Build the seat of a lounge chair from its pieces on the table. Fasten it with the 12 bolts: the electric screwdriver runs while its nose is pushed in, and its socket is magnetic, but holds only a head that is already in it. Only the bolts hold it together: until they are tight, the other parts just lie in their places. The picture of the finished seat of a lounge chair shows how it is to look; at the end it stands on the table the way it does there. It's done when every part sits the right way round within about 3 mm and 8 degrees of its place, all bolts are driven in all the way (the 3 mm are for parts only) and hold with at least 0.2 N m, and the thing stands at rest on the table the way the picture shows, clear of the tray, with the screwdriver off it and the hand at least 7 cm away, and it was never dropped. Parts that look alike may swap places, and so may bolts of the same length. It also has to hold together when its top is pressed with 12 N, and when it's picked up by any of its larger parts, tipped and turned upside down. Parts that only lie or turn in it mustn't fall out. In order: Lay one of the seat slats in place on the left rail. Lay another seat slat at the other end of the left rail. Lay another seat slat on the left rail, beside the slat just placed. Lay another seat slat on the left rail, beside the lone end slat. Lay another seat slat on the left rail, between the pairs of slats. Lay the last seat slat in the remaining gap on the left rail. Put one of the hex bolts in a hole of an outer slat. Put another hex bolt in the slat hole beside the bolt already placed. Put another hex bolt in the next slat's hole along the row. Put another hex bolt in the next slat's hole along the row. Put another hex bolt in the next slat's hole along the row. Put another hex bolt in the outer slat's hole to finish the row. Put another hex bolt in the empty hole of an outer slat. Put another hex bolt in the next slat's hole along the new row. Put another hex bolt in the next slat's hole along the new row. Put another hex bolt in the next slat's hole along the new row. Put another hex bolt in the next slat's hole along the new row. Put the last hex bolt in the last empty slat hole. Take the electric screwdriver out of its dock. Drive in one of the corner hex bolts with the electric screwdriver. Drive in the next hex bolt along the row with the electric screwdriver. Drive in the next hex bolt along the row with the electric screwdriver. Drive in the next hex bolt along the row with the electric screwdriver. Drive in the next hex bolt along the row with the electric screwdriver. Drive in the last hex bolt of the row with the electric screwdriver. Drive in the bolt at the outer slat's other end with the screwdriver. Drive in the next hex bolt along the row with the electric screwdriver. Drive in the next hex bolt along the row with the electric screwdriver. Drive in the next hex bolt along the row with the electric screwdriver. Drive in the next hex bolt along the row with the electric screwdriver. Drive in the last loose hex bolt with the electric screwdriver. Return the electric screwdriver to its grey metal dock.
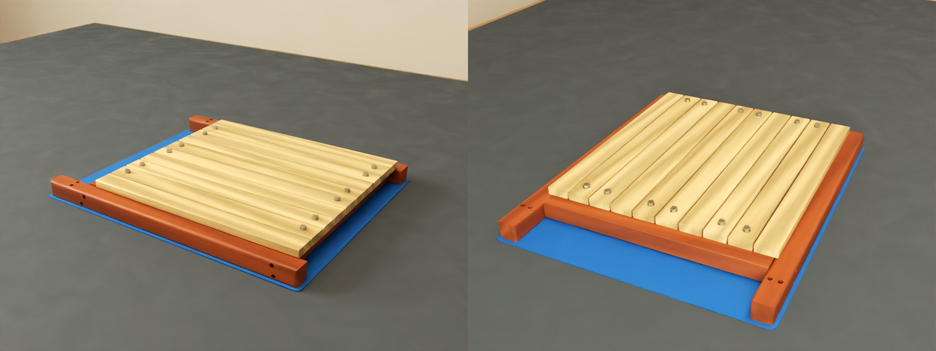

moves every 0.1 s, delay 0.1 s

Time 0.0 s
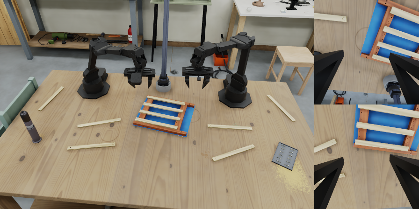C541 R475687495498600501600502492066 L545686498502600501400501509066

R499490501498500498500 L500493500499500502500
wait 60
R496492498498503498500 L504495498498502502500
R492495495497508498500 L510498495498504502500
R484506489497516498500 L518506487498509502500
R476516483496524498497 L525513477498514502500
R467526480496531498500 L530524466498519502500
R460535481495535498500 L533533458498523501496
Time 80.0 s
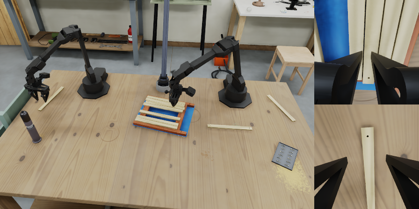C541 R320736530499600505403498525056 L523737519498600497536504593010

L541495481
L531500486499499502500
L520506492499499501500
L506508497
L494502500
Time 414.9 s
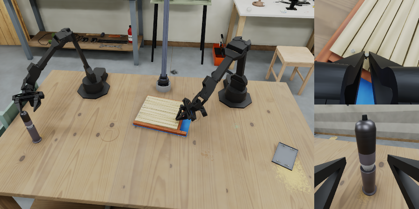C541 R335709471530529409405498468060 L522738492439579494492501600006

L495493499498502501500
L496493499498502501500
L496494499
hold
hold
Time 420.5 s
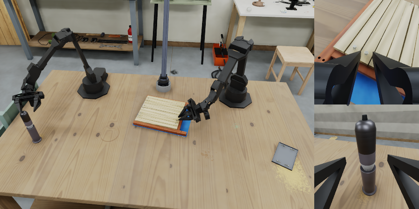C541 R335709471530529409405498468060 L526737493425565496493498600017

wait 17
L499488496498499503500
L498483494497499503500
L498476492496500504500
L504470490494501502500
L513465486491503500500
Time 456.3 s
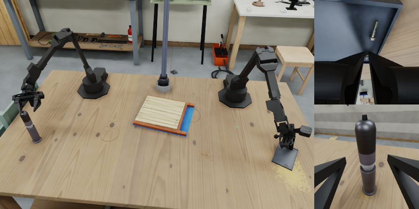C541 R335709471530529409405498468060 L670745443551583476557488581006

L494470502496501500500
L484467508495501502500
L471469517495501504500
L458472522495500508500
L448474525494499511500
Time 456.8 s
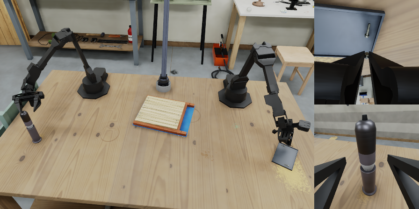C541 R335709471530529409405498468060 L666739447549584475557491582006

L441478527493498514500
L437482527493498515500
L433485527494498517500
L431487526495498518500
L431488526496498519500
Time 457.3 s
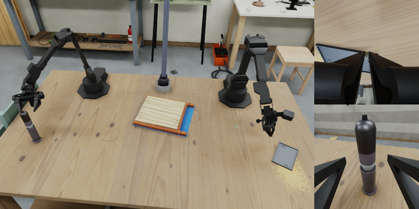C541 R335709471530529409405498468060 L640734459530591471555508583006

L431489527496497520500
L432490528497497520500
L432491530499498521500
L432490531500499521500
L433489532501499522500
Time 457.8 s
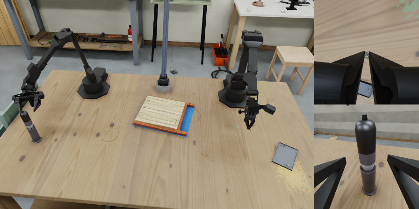C541 R335709471530529409405498468060 L613732470506595471548523585006

L433488533502498522500
L433487534503498522500
L433487535505499523500
L434488535506499523500
L435489536507499523500
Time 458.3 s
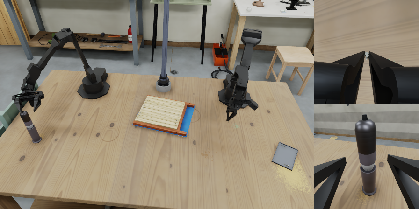C541 R335709471530529409405498468060 L587729483479595477538530587006

L435489536508498522500
L434490538509498522500
L434492539511497521500
L433492538512496521500
L432491536514495520500
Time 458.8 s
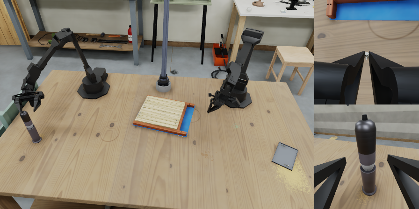C541 R335709471530529409405498468060 L562727498453588488527527592006

L433495532515494518500
L435499526515493515500
L440502517513493511500
L448506509510493508500
L460507504507495505500
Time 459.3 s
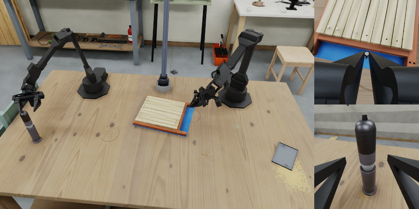C541 R335709471530529409405498468060 L539729509440580500516512598006

L470506500
L479503498
L484500497
L488498497
L490496497
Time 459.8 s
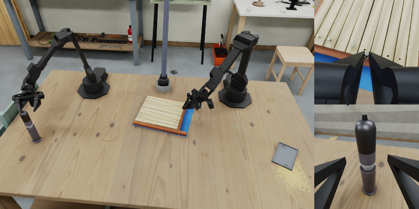C541 R335709471530529409405498468060 L532734509439579502513508599006

hold
hold
hold
L493493498
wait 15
L493494498
L490496498
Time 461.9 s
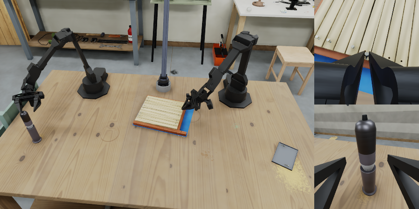C541 R335709471530529409405498468060 L532734509439579502513508599006

L487499498
L485500498
L485500498
L486499498
L488498497
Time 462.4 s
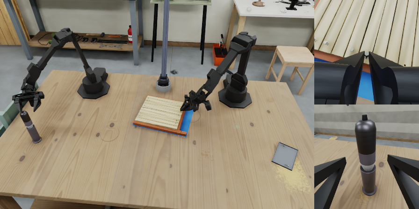C541 R335709471530529409405498468060 L529737509439579502513508599006

L490498497
L492497497
L493497498
L493496498
L493496497
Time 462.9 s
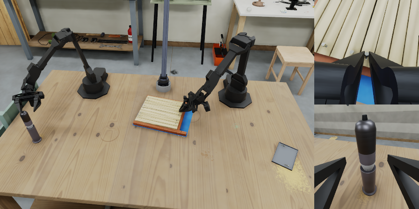C541 R335709471530529409405498468060 L528738509438579501513508599006

L493496497
L493496497
hold
hold
hold
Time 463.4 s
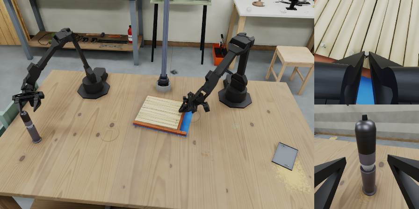C541 R335709471530529409405498468060 L527739509439579502513508599006

L494494497498501501500
hold
L495495498498502501500
L495495498498502501500
L496495499
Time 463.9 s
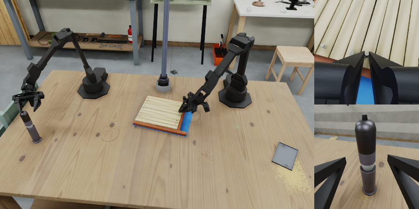C541 R335709471530529409405498468060 L527739509439579502514509599006

hold
hold
hold
hold
hold
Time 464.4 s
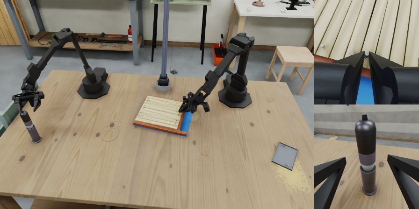C541 R335709471530529409405498468060 L527739509439579502515509599006

hold
hold
hold
hold
hold
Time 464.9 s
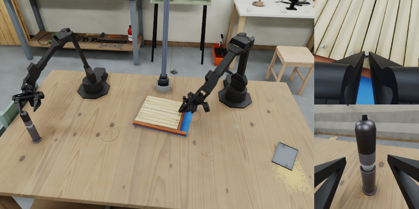C541 R335709471530529409405498468060 L527739509439579502515509599006

hold
hold
hold
hold
hold
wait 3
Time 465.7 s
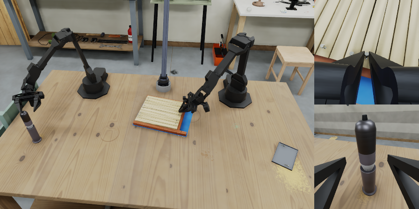C541 R335709471530529409405498468060 L527739509439579502515509599006

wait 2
L497496499
L499499499501500503500
L501500500502499506500
L503501501504498510500
L503501502505497513500
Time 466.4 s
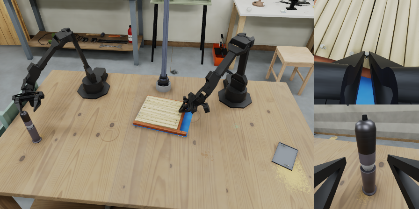C541 R335709471530529409405498468060 L528739509436576503516509598006

L503501501505497514500
L502502500505496513500
L502502499
L501502499503497506500
hold
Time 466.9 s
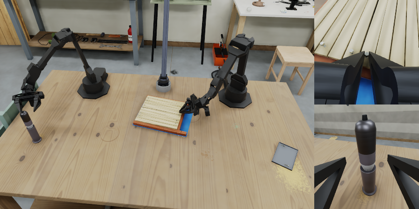C541 R335709471530529409405498468060 L528740509425566505512507599006

L501500499501499502514
L501500498501499500507
L501500499
L501500499500500500500
L501499499
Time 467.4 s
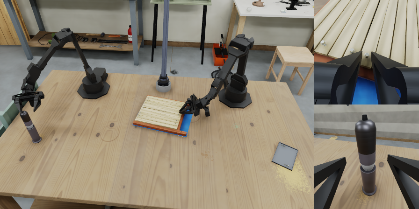C541 R335709471530529409405498468060 L528740509424565505511506599013

L501495498499500501500
L502491497498499501504
L505487497
L507484496
L507483496
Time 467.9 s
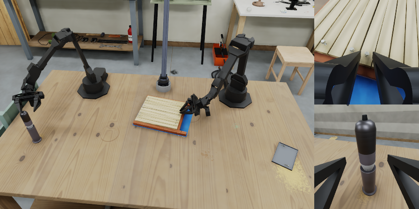C541 R335709471530529409405498468060 L530739509425566505511506599017

L505485496
L503487497
hold
hold
hold
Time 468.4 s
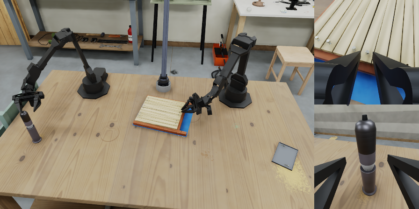C541 R335709471530529409405498468060 L531737509425566504511507599017

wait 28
L499490498
L500487498
L505480496502497503500
L511471492506494504500
L520463482513489504500
L527458471519485504500
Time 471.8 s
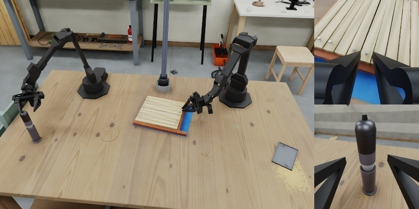C541 R335709471530529409405498468060 L533733508424565505507501600017

L534462460525481501500
L541470451530478497496
L546481448532476493500
L550489448532476490500
L552498449531476487500
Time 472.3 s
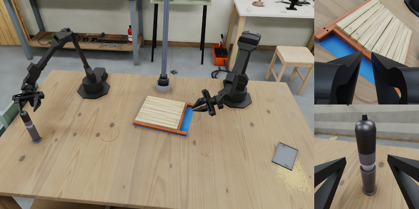C541 R335709471530529409405498468060 L547724496424564508480465592013

L554502451529476486500
L557504454527476485500
L559505456526476485500
L561505458524476485500
L563505461523476485500
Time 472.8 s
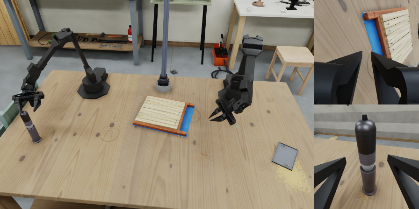C541 R335709471530529409405498468060 L571727477435574515441438551013

L566505464522475484500
L569506466521475484500
L570507469520475484500
L570508472520475484500
L571507475519475483500
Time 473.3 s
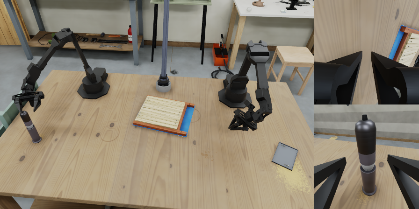C541 R335709471530529409405498468060 L594731466445581519419443510013

L572506476519475483500
L574505479518475483500
L575504482517475484500
L575504484516475484500
L575504486516475484500
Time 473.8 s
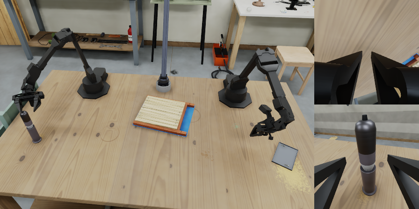C541 R335709471530529409405498468060 L625736459457586527413469462013

L575504486516476483500
L575504486515477484500
L571504485513479485500
L563503484511481487500
L550501485508485489500
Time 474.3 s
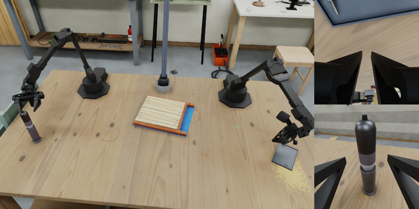C541 R335709471530529409405498468060 L653740455465587535427499431013

L536500487505490492500
L523497490502495495500
hold
L507494495
hold
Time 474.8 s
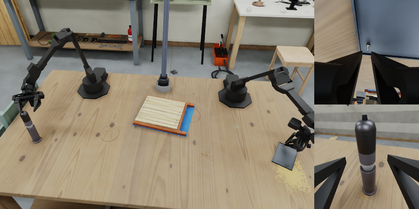C541 R335709471530529409405498468060 L663743452468586539435510425013

hold
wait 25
L502495495498500499500
L500498493498501499500
L498503494498502499500
L497506496499502499500
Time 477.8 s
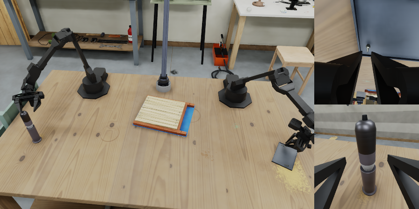C541 R335709471530529409405498468060 L664743452468586539435510425013

L497507497
L497506499
L498503499
L498500498
hold
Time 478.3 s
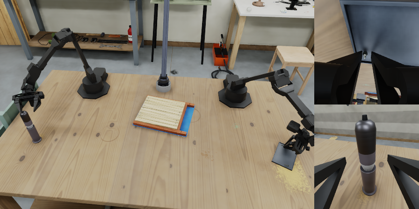C541 R335709471530529409405498468060 L663747451468586539434510425013

L498499498499501500487
hold
L499499499500501500500
hold
hold
hold
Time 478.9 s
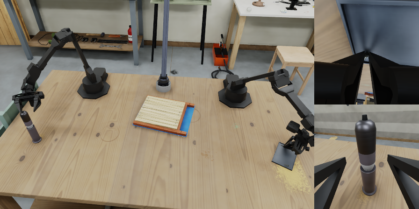C541 R335709471530529409405498468060 L663747451468586540434510425006

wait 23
L500496498
L501487494497500499500
L501478492495500498500
L496473495494501499500
L487469499494503500500
L473466505492507501500
L459467509490512503500
L445470510487517505500
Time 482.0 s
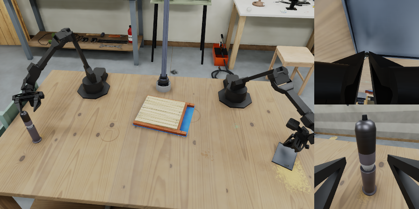C541 R335709471530529409405498468060 L659742453468587538432507427006

L435472511484520507500
L430475511483522508500
L428477511482523509500
L428478511481525510500
L429478513481525510500
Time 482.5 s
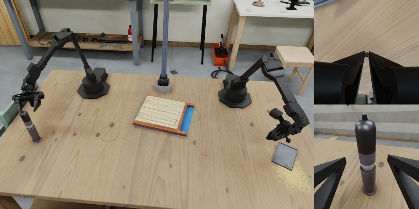C541 R335709471530529409405498468060 L634736457468589532414487450006

L430478515481526511500
L430478518481526511500
L431479521481527512500
L433480524480527512500
L435481528480528512500
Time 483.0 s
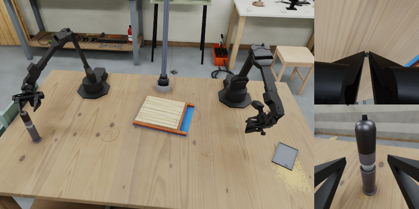C541 R335709471530529409405498468060 L607731464465590524407466489006

L437483531480528512500
L437483533479528513500
L437483535479528513500
L440483539479529514500
L442484542479529514500
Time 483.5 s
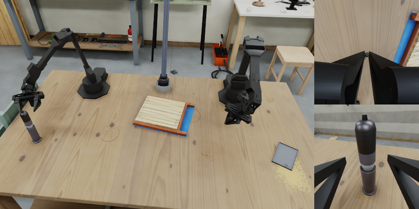C541 R335709471530529409405498468060 L582728477458589516418455535006

L445485546478530514500
L447486548478530515500
L448488552477530515500
L450490554476530515500
L453493556475531515500
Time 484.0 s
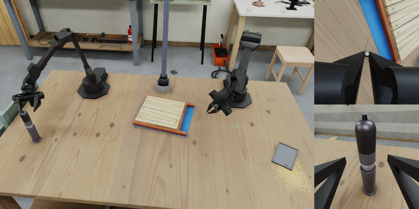C541 R335709471530529409405498468060 L561725495448585512451459577006

L455497555475531515500
L457506551476530513500
L459513543478526510500
L462515531481521507500
L466515520485515505500
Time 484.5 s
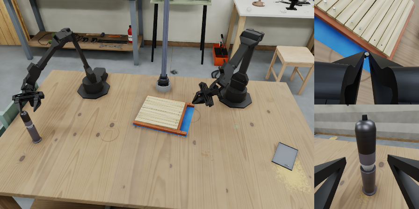C541 R335709471530529409405498468060 L544727515439579509494484599006

L473512510490508503500
L481509504
L486505501
L488502499
L490499499499501502500
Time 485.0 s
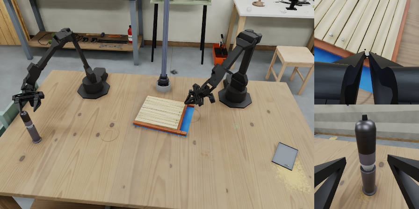C541 R335709471530529409405498468060 L536733519439579507504494600006

L490496499
hold
hold
hold
hold
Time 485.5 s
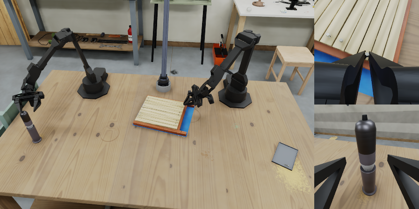C541 R335709471530529409405498468060 L535734520439579508505494600006

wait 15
L494494498
L491496499
L489498499
L486500500
L486501500
L486501500
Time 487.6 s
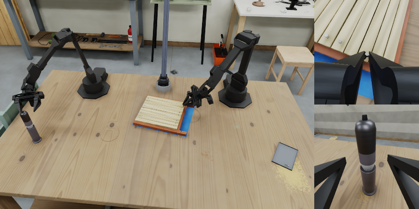C541 R335709471530529409405498468060 L534736520439579508505494600006

L487499500
L489498499
L492497498
L493496498
L493496498
